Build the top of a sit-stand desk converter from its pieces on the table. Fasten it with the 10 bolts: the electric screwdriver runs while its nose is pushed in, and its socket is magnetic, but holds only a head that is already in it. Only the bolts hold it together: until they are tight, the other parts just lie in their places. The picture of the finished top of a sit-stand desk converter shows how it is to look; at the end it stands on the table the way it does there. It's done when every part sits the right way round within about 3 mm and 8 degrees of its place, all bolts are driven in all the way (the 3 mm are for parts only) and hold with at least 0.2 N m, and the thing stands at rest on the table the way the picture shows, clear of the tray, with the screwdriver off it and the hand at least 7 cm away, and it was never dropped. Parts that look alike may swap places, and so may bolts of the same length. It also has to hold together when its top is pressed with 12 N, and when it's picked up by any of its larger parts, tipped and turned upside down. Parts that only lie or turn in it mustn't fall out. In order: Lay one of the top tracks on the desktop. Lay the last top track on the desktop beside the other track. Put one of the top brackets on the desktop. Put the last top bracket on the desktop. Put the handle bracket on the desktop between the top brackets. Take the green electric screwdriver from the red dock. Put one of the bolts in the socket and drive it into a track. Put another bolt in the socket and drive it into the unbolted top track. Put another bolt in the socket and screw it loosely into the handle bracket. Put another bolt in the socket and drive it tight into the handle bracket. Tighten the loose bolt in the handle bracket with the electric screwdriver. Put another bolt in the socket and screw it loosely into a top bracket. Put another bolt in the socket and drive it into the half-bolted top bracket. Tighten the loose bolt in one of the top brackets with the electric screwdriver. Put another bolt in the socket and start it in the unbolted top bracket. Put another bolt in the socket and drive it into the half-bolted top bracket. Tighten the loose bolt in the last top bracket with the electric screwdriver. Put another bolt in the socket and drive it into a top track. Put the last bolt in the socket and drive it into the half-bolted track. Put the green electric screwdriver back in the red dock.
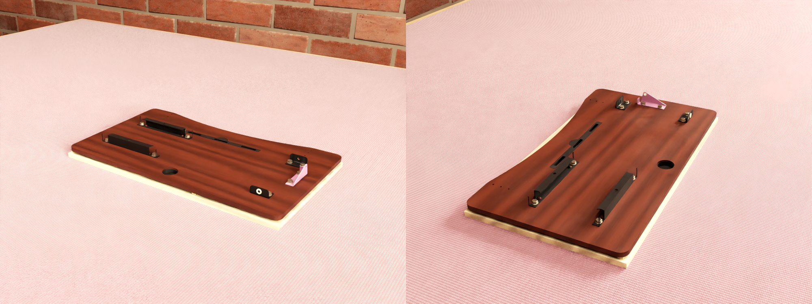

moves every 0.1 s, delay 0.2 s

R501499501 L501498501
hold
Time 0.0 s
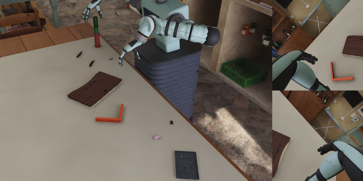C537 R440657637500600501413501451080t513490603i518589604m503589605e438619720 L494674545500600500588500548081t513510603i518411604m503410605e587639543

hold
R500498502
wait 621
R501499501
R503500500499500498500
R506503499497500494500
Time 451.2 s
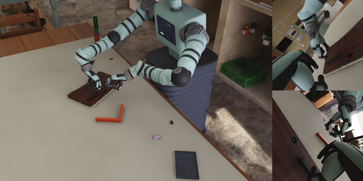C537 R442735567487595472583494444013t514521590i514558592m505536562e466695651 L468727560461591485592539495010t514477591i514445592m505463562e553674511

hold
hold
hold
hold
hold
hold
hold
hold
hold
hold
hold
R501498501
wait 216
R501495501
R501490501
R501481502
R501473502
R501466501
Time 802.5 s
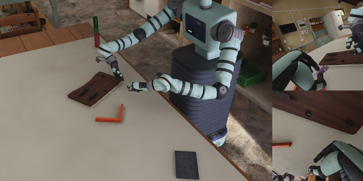C537 R481723580556506417518596519005t513527605i513552605m506536562e507696665 L496723551455579542589541518002t515472591i516452591m506463556e608711536

L495497513498508508500t501497498
L495497513497508508500
L495497513497508507500
L494497513498508507500t500498499
L493498513498507507500
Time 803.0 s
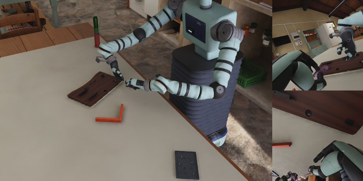C537 R481723580556506417518596519005t513527605i513552605m506536562e507696665 L493722558451575545584554502002t516472590i515452592m506463556e605712537

L493501513498506506500
L494502511499505504500
L494503510499504503500
L495504509499502502500
L496504507499501501500
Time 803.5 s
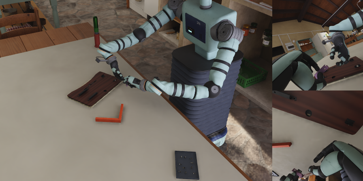C537 R481723580556506417518596519005t513527605i513552605m506536562e507696665 L488722564449571549577563489001t516472590i515452592m506463556e600714542

L497503504
L499501503i501503498
L500500502
hold
Li500502499
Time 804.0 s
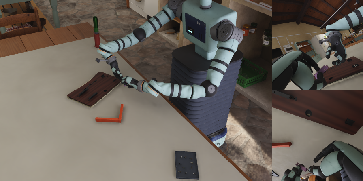C537 R481723580556506417518596519005t513527605i513552605m506536562e507696665 L486725567448570550575565487001t516472590i516452592m506463556e597715546

Li500503499
hold
hold
L501498501
hold
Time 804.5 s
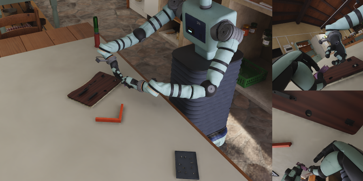C537 R481723580556506417518596519005t513527605i513552605m506536562e507696665 L486725567448570549575565487002t516472590i515453592m506463556e597715546

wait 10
Lt499498500
hold
hold
Lt500497499
hold
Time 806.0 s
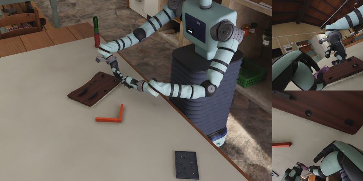C537 R481723580556506417518596519005t513527605i513552605m506536562e507696665 L486725567448570549575565487002t515472591i516453592m506463556e597715546

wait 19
R502498500
R502498499499499499500
R503499496498499498500
R505499493498499497500
R506499492498499497500
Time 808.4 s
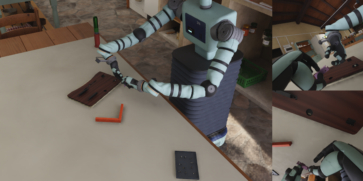C537 R482723580556504418520596518005t513527605i513552605m506536562e507695664 L486725568448570549575565487002t515472591i516453592m506463556e597715546

R507499491499499497500
R508499491499499498500 Lt501497499
R507499493499500499500
R505498495
R504498496
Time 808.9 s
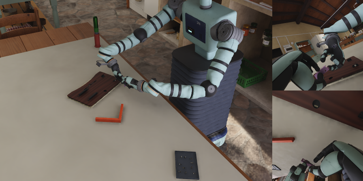C537 R485723574558499419524596516005t513527605i513552605m506536562e508693659 L486725567448570549575565487002t515472591i516453592m506463556e597715546

R505498497500500500500
R504498498
R503498500
hold
hold
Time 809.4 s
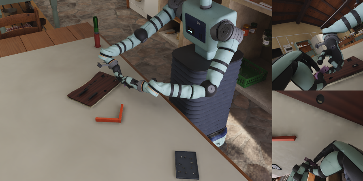C537 R486723572558498418525596515005t513527605i513552605m506536562e509693657 L486725567448570549575565487002t515472591i515453592m506463556e597715546

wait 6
Rt500502500i500499500
Rt500505500i501495500
Rt500505500
Rt500505500i501494500
Rt500505500i501495500
Rt499505500i500495500
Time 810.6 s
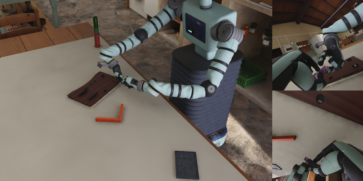C537 R486723572558498418525596515000t513530605i514548606m506536562e509693657 L486725567448570549575565487002t515472591i515453592m506463556e597715546

Rt500503499 Lt500497499
Rt501508496i502491496m500500498
Rt502514494i503485494m500500497
Rt502515493i503484492
Rm500500497
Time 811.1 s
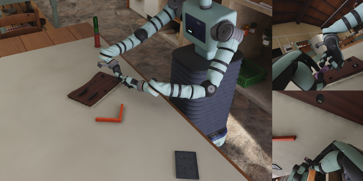C537 R486723572558498418525596515000t513534604i514544606m506536562e509693657 L486725567448570549575565487001t516472591i515453592m506463556e597715546

Rt501515494i503485493m500500497
hold
Rm500500497
Lt500499499i500501499
Rm500500497 Lt501500500i500501500
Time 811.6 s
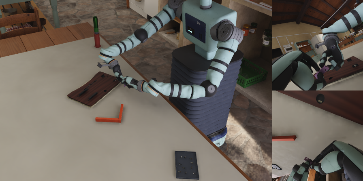C537 R486723572558498418525596516000t513535604i514543605m506536557e509693657 L486725567449570549575565487001t516472591i515453592m506463556e597715546

Lt500501500i500499500
Rm500501498 Lt500502500i500498500
Lt500503500i500497500
Lt500504500i500497500
Lt499508500i499491500m500500502
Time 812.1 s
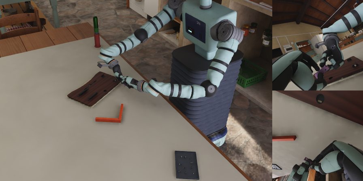C537 R486723572558498418525596516000t513535604i514543605m506537553e509693657 L486725567448570549575565487003t516473591i515452592m506463556e597715546

Rt502514494 Lt498508500i498489500m500501504
Lm500501504
Lm500500503
Lm499500502
hold
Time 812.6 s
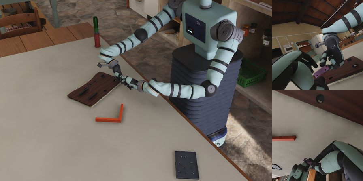C537 R486723572558498418525596515000t512535604i514543605m506538553e509693657 L486725567448570549575565487017t514482591i514440592m506464560e597715546

Lm500500501
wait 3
Rt503514494
hold
L502497500
L503495499
L505492497
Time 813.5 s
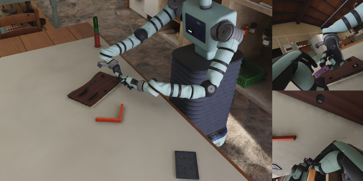C537 R486723572558498418525596515000t513535604i514543605m506538553e509693657 L486725567448570549575565487018t514482591i514439592m505463562e597715546

L508489495
L510486492
L511483491
L511483491
L510485492
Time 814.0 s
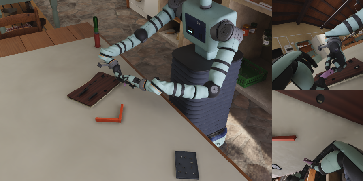C537 R486723572558498418525596515000t513535604i514543605m506538553e509693657 L489720564448570549575565487018t514482591i514439592m505463562e600714542

L508489494
L505492496
L503495499
hold
hold
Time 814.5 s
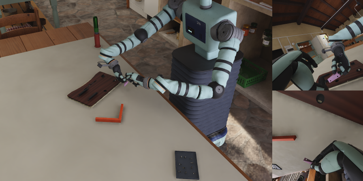C537 R486723572558498418525596515000t513535604i514543605m506538553e509693657 L493715560448570549575565487018t514482591i514439592m505463562e604711538

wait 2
Rt502511496i502488495
Rt502509496i502490496
Rt502508497i502491497
Rt501507498i501492498
Rt501506498i501493497
Rt501506498
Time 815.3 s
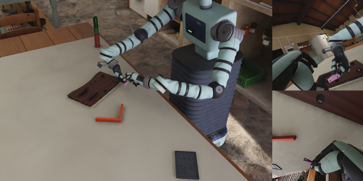C537 R486723572558498418525596515000t513535604i515544605m506538553e509693657 L494715560449570549575565487018t514482591i514439592m505463562e604711538

Ri501495498
Rt501505498m500500501
hold
hold
Rm500500501
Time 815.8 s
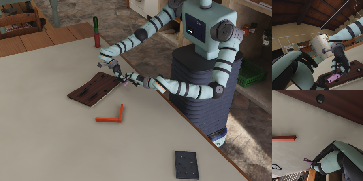C537 R486723572558498418525596515000t513534604i514544605m506537554e509693657 L494715560449570549575565487018t514482591i514439592m505463562e604711538

hold
hold
Rm500500501
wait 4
Ri500495498
hold
Rt502505499
hold
hold
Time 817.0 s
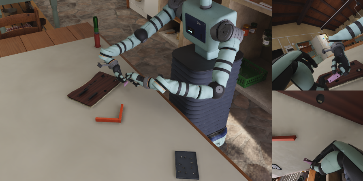C537 R486723572558498418525596515000t513534604i514544605m506537555e509693657 L494715560449570549575565487018t514482591i514439592m505463562e604711538

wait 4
Rt501504498
hold
hold
Rt501505499
hold
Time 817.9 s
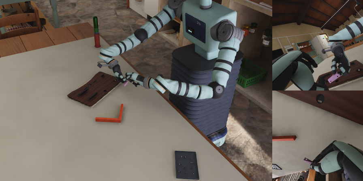C537 R486723572558498418525596515000t513534604i514544605m506537555e509693657 L494715560449570549575565487018t514482591i514439592m505463562e604711538

hold
hold
hold
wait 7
Rt500505498
hold
